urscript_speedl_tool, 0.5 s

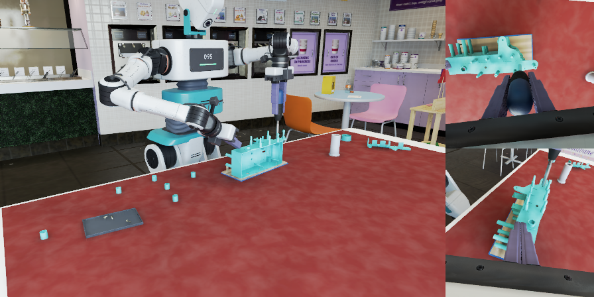R 51 335 1124, 49 53 69, 81 0 -58, 0. L 217 233 1249, 1 100 -1, 69 0 73, 35. Base. Camera 462, 0 30 95, 100 1 0

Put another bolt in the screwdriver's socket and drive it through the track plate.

speedl(in_tool([-0.016, -0.001, 0.011, 0.00, 0.00, 0.00]), a=5) # right
rq_move(246) # right
speedl(in_tool([-0.001, -0.001, 0.017, 0.00, 0.00, 0.00]), a=5) # left
rq_move(205) # left
set_base([0.000, 0.000, 0.000])
